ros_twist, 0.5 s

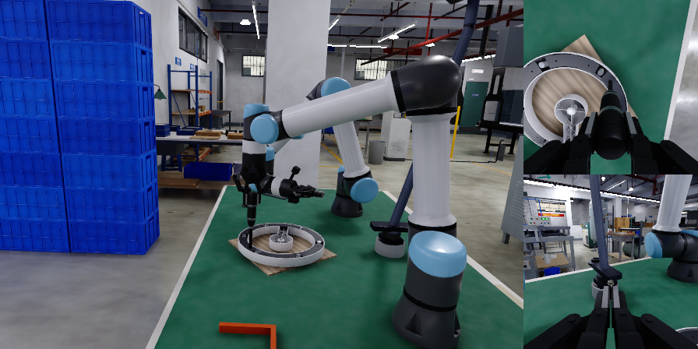R 255 -123 175, -87 50 0, 50 87 0, 2. L 501 93 218, 2 -1 -100, 100 0 2, 29. Camera 462 1150 542, 1 -97 -23, -100 -2 3

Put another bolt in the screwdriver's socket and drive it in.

right_twist: {linear: {x: 0.000, y: 0.000, z: 0.000}, angular: {x: 0.00, y: 0.00, z: 0.00}}
right_gripper: {position: 0.000}
left_twist: {linear: {x: 0.000, y: -0.001, z: -0.002}, angular: {x: 0.00, y: 0.00, z: 0.00}}
left_gripper: {position: 0.000}
